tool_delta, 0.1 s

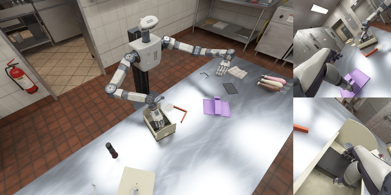R 36 1019 620, 0 100 -1, 49 -1 -87, 73, tips 14 3 124, 21 91 125, 4 91 126, -13 91 121, -27 87 109. L 572 846 977, -34 82 -46, 48 57 67, 96, tips 15 9 124, 21 -102 125, 4 -102 126, -12 -102 122, -27 -99 105. Base. Camera 1075, -5 75 66, 100 7 0

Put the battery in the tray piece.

R500500499500500500505t500497500i500504500m500504500r500504500l500502500 L500500500t500500500i500500500m500500500l499497498
